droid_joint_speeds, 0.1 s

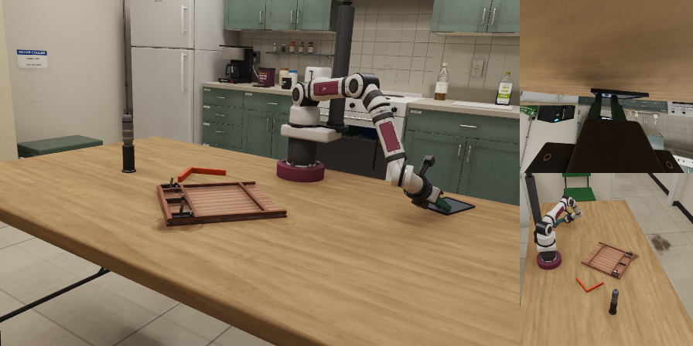R joints -58 74 69 40 87 12, 60 494 18, -82 33 -48, -38 -93 0, 16. Camera 1334 661 406, -82 -51 -26, -54 84 5

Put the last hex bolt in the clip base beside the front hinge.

[0.00, 0.07, -0.11, -0.07, 0.06, 0.01, 0.80]
